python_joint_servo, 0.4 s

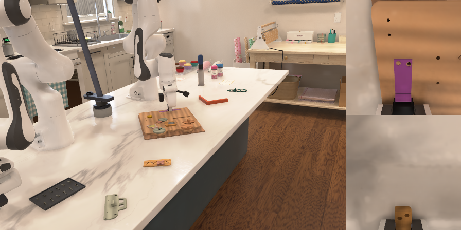R joints -63 28 0 137 0 14 -58, 284 -791 15, 0 0 -100, -8 -100 0, 16. L joints 53 15 -10 161 26 5 59, 341 151 34, 0 1 -100, 66 -75 0, 22. Camera 1167 -1151 567, -50 80 -35, 86 51 -6
right.servo_j([-1.094, 0.493, 0.002, 2.398, 0.002, 0.250, -1.013])
right.gripper.move(0.016)
left.servo_j([0.930, 0.263, -0.166, 2.813, 0.462, 0.084, 1.034])
left.gripper.move(0.022)

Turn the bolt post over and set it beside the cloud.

right.gripper.move(0.008)
left.gripper.move(0.037)
